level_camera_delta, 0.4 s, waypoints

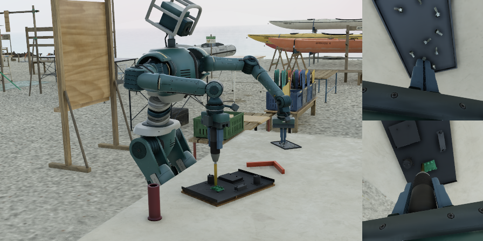R 115 435 1650, 0 100 0, 60 0 -80, 36. L 520 604 2341, 1 100 5, -98 0 20, 2. Base. Camera 1379, -1 20 98, 100 3 0

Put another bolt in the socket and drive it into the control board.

R500504500500500500464 L500500500500500500498 B500500500
